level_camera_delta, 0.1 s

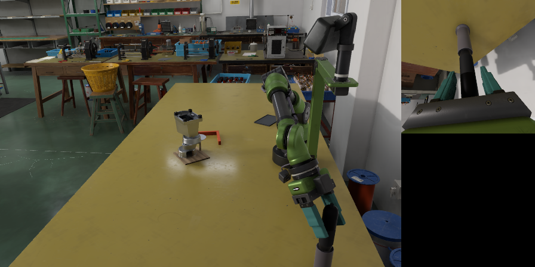R 273 487 583, 35 82 -46, 80 0 60, 56. Camera 648, -1 39 92, 100 4 0

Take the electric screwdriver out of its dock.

R502505497500500500500
